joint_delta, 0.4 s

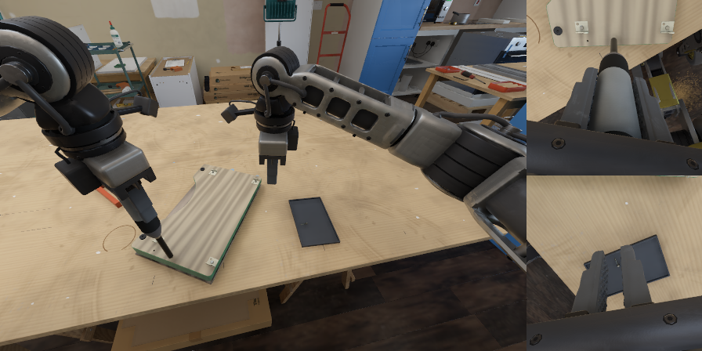R joints 82 8 -72 82 -101 105 -20, 456 9 159, 0 0 -100, 100 1 0, 14. L joints 95 62 -77 132 -76 101 41, 315 215 203, 1 -1 -100, -50 -86 1, 32. Torso joints 337. Base. Head 4 42. Camera 123 5 457, 74 5 -67, 7 -100 0

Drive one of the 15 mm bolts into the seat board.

R500499500498500500499500 L495503496499492499495468 B500500500 E499500
